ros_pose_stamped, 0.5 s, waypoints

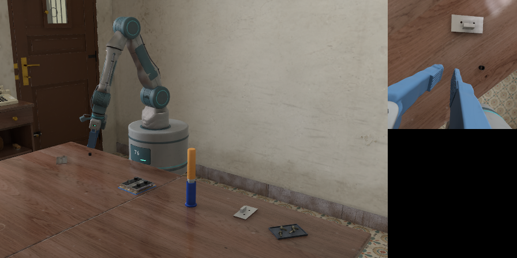R 393 -111 854, 13 -21 -97, -80 -60 2, 21. Base. Camera 1737 1486 1505, -78 -56 -27, -59 81 1
pose: {position: {x: 0.3930, y: -0.1112, z: 0.8536}, orientation: {x: 0.888, y: -0.444, z: 0.104, w: 0.066}}
gripper: {position: 0.0210}
base: {forward: 0.0000, left: 0.0000, turn_left: 0.000}

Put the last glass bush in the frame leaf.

pose: {position: {x: 0.3483, y: -0.1666, z: 0.8116}, orientation: {x: 0.864, y: -0.503, z: 0.006, w: 0.004}}
base: {forward: 0.0001, left: 0.0000, turn_left: 0.000}
